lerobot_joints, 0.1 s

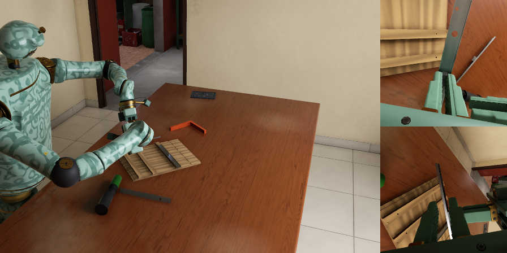R joints 77 22 -70 82 143 -89 -134, 472 31 171, -41 71 -57, -29 49 82, 17. L joints 87 46 -81 118 98 -79 -68, 490 103 151, 23 -40 -89, 26 -85 45, 7. Torso joints 260. Base. Camera 792 -1332 937, -5 89 -45, 100 6 1
{"right_j1.pos": 77.3, "right_j2.pos": 22.1, "right_j3.pos": -69.6, "right_j4.pos": 81.6, "right_j5.pos": 143.5, "right_j6.pos": -88.9, "right_j7.pos": -133.8, "right_grip.pos": 16, "left_j1.pos": 86.5, "left_j2.pos": 46.4, "left_j3.pos": -80.6, "left_j4.pos": 117.9, "left_j5.pos": 97.9, "left_j6.pos": -78.9, "left_j7.pos": -67.7, "left_grip.pos": 6, "t1.pos": 259.7, "forward.pos": 0.0, "left.pos": 0.0, "turn_left.pos": 0.0}

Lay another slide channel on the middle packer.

{"right_j1.pos": 79.4, "right_j2.pos": 24.0, "right_j3.pos": -69.8, "right_j4.pos": 82.6, "right_j5.pos": 144.0, "right_j6.pos": -91.2, "right_j7.pos": -132.0, "right_grip.pos": 16, "left_j1.pos": 88.8, "left_j2.pos": 42.8, "left_j3.pos": -82.0, "left_j4.pos": 112.8, "left_j5.pos": 102.9, "left_j6.pos": -85.2, "left_j7.pos": -82.9, "left_grip.pos": 0, "t1.pos": 259.7, "forward.pos": 0.0, "left.pos": 0.0, "turn_left.pos": 0.0}
